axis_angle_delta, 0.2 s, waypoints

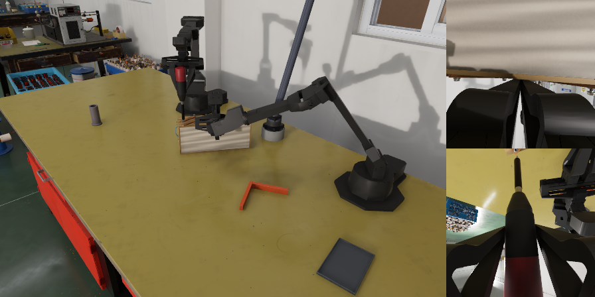R 381 -128 283, 51 54 -67, -73 69 0, 36. L 271 -75 135, -58 -75 -31, 79 -61 -1, 0. Camera 1002 781 664, -58 -64 -50, -74 67 1

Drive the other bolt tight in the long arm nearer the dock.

right position: 0.0 0.0 0.0; rotation: -0.72 -0.56 -0.41 0.1; gripper: 2.6
left position: 0.0 0.0 0.0
